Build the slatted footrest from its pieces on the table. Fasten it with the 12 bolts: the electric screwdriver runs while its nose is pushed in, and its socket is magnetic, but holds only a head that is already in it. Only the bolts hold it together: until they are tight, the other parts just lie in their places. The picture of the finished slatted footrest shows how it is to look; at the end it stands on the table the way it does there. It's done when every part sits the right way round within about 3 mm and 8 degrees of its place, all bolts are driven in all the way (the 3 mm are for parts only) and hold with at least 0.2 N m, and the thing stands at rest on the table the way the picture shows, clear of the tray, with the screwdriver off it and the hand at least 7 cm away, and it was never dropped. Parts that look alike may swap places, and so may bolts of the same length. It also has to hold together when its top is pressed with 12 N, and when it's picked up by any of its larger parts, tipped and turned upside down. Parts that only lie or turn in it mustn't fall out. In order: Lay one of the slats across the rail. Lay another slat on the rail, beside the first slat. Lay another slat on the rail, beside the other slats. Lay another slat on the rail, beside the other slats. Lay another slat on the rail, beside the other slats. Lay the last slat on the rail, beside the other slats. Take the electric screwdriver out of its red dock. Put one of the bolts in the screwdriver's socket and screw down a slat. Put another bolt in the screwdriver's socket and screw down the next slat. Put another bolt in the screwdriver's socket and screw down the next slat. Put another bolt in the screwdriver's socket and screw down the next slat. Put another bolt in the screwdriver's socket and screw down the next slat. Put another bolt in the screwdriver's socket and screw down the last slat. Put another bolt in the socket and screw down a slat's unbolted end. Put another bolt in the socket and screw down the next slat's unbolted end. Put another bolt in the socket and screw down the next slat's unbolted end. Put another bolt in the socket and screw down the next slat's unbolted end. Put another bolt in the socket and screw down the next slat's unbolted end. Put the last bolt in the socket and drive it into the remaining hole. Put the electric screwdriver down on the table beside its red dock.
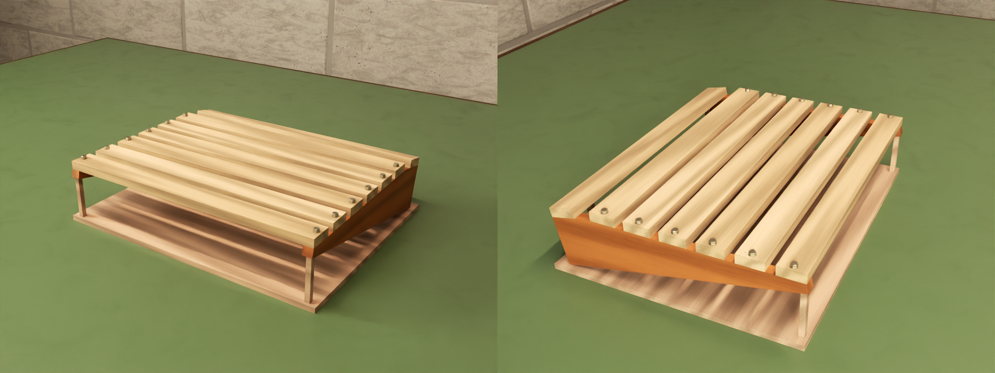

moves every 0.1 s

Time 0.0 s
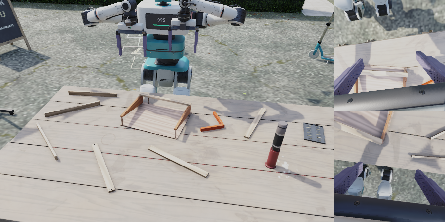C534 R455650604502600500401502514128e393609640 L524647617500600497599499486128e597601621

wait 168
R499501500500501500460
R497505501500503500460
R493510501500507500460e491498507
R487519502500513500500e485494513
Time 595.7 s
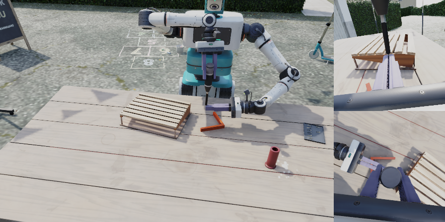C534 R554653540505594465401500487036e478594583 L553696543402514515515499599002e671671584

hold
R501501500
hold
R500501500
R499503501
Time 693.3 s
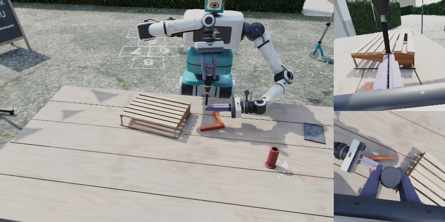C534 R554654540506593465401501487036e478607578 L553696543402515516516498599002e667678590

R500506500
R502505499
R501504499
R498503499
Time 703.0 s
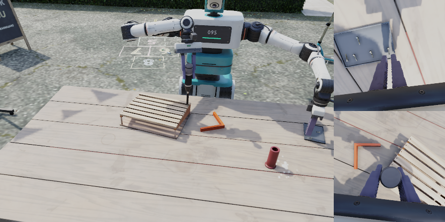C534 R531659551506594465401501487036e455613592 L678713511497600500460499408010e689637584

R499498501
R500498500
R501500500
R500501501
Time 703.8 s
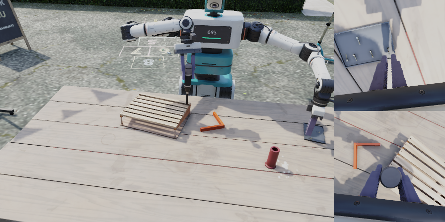C534 R530660551506594465401502487036e455613592 L678713511497600500460499408010e689637584

R501500503
R499499502
R498499499
R500499499
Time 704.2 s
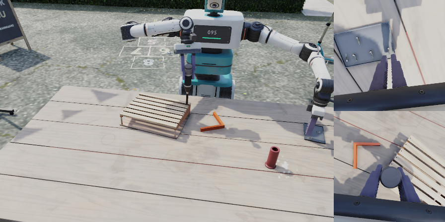C534 R530660552506594465401501487036e454613592 L678713511497600500460499408010e689637584

R502499501
R501499502500500501500
R498499501
R497500500
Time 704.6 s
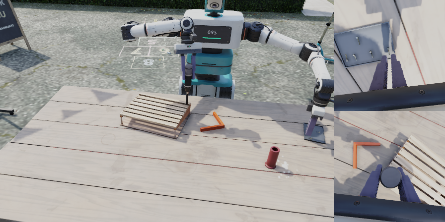C534 R530660552505594465401501487036e455613592 L678713511497600500460499408010e689637584

R500500500
R501501501
R501502501
R500503501
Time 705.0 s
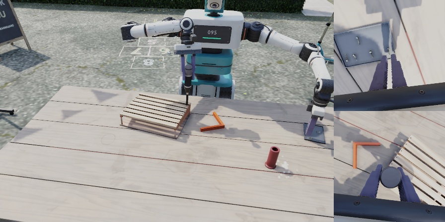C534 R530661552506594465401501487036e455614592 L678713511497600500460499408010e689637584

R500504501
R499504501
R499506501
hold
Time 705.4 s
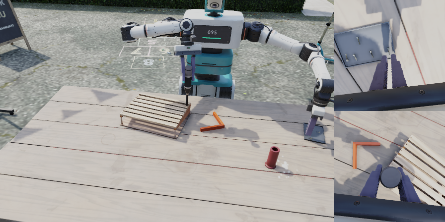C534 R530662552506593465401501487036e454615592 L678713511497600500460499408010e689637584

R500498500
hold
hold
hold
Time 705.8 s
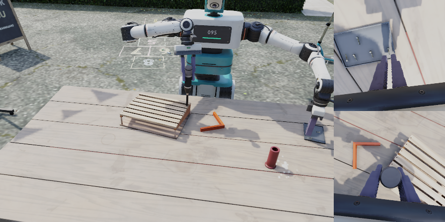C534 R530662551506594465401501487036e455614592 L678713511497600500460499408010e689637584

hold
hold
hold
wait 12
R499502500
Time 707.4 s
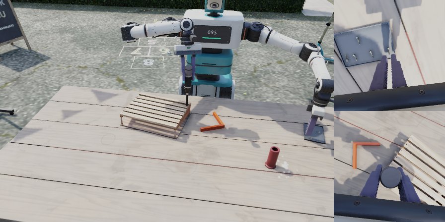C534 R530662552506594465401501487036e455614592 L678713511497600500460499408010e689637584

R500503498
R500504499
R501504501
R501503503
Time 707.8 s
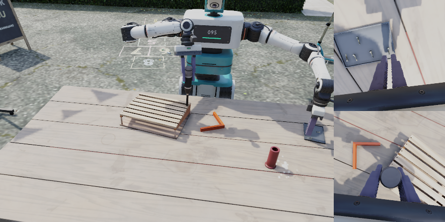C534 R531662551506594465401501487036e455615592 L678713511497600500460499408010e689637584

R499503504
R497504502
R496505499
R497504498
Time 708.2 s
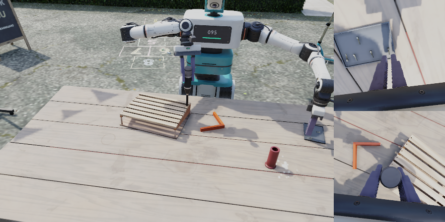C534 R530663552507593465401502486036e454615593 L678713511497600500460499408010e689637584

R500504499
R501504501
hold
hold
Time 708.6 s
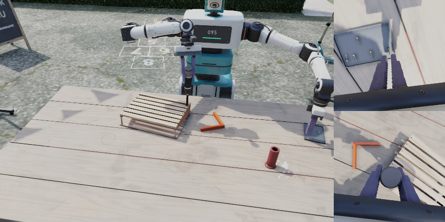C534 R530663552506593465401501487036e454615592 L678713511497600500460499408010e689637584

hold
hold
Re502512497
R499504500 L500500500500500500505
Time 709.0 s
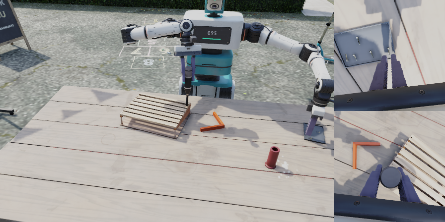C534 R530663552506593465401501487036e455617592 L678713511497600500460499408010e689638585

L503501498
L506503496
R499504501 L511508495500500500497
L514510494
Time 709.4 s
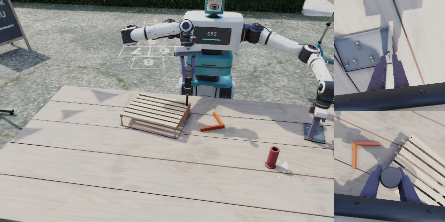C534 R530663552506593465401501486036e455618592 L681714510497600500460499408015e688639584

R499505501 L511510495
L504510497
L501507500
R499505500 L501503501
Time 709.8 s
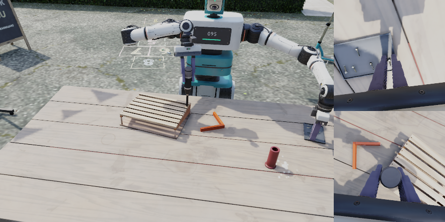C534 R530663552506593465401501486036e455618592 L684718509497600500460499408012e687640582

L502501503
L502500506
R499505501 L502500505
hold
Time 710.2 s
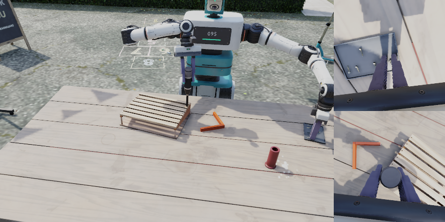C534 R530663552506593465401501486036e455618592 L685718510497600500460499408012e689640584

L500502500
L500504500500500500489
L500504500
hold
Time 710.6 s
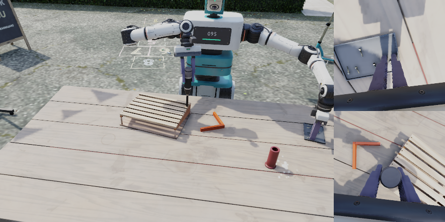C534 R530663552506593465401502486036e455618592 L685719511497600500460499408007e689640584

hold
hold
hold
L499501500500500500505
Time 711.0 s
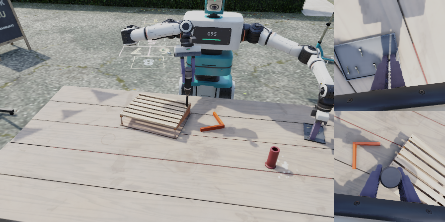C534 R530664552506593465401502486036e455618592 L685719511497600500460499408006e689640584

hold
hold
R500505500
hold
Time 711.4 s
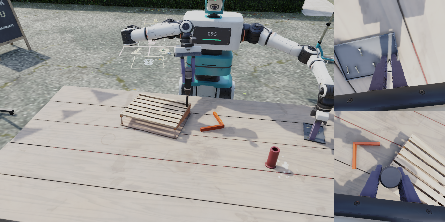C534 R530664551506593465401501487036e455619592 L685719510497600500460499408011e689640584

hold
R499504501
hold
hold
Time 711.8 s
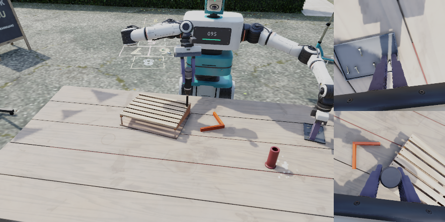C534 R530664552506593465401501487036e455619592 L685719510497600500460499408011e689640584

hold
R499505501
L500500500
L499497500
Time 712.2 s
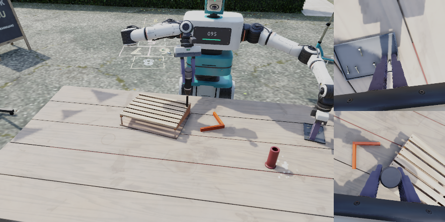C534 R530664552506593465401501486036e455619592 L685719511497600500460499408011e689640584

L497494501
L493494503
R499504500 L489497504
L490501503
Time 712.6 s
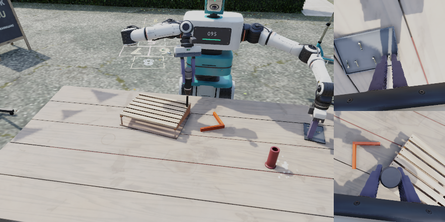C534 R530664552506593465401501486036e455619592 L681718512497600500460499408011e690640586

L495504502
L498507501
R499505501 L499507500
hold
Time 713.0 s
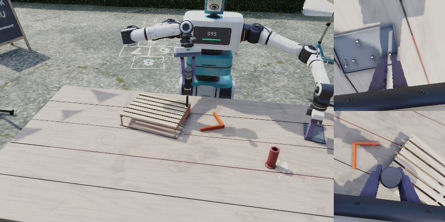C534 R530664552506593465401501486036e455619592 L681719512497600500460499408011e690640586

hold
L500502500500500500489
hold
hold
hold
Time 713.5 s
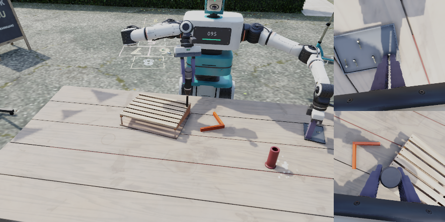C534 R530664552506593465401501486036e455619592 L681719513497600500460499408002e690640586

L499502499500500500500
hold
hold
hold
R499504500
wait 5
L499497499
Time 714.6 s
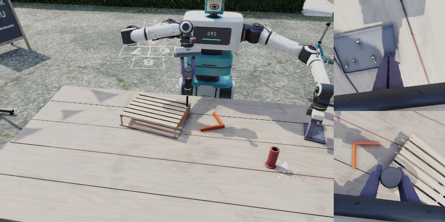C534 R530664552506593465401502486036e455619592 L681719513497600500460499408002e690640586

L499491499
R499505501 L497479499500503501500
L492471501499506503500
L480476504498514506500
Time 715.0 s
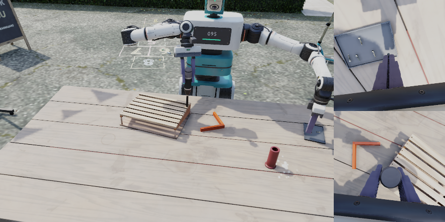C534 R530664552506593465401501486036e455619592 L678710513494600499454496411002e691638587

L468486506496523510500
L462494508495528512500
L460497509495529512500
L460498509495529512500
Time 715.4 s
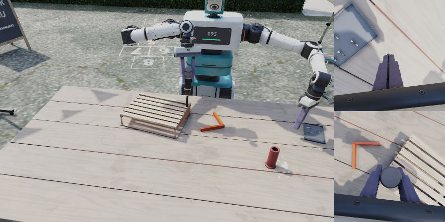C534 R530664552506593465401501486036e455619592 L662707516477597497424481438002e694637591

L460499510495528513500
L460498510494528513500
L459497510493528513500
L459497510491527513500
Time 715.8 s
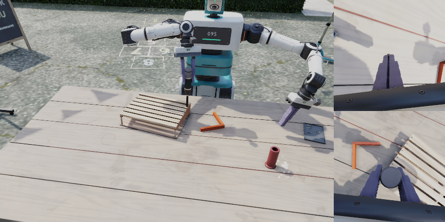C534 R530664552506593465401501487036e455619592 L644706520459591502411460477002e694639592

L458497510490526514500
L458497511489526514500
L458496511488526515500
L458496511487524515500e497506498
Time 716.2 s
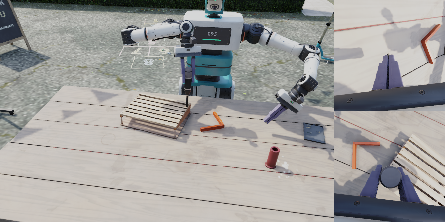C534 R530664552506593465401501486036e455619592 L625705525442581506421442520002e693642592

L458496511486523516500
L456495511485522516500
L454495511484521517500
L454495511482519517500
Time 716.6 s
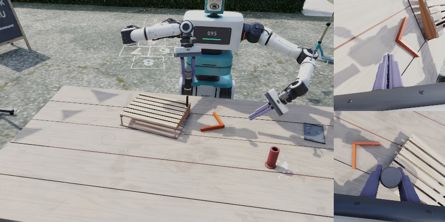C534 R530664552506593465401501486036e455618592 L606703530426567510449435556002e691646591

L454495511480517518500
R499504501 L453495511479516518500
L453495511479515518500
L453494512478513518500
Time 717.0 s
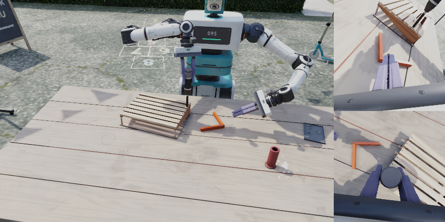C534 R530664552506593465401501486036e455618592 L585700534413548511482448584002e687656590

L453494513478512518500
L453494513477511519500e481529499
R499505500 L453494512477510519500
L455494511479508518500
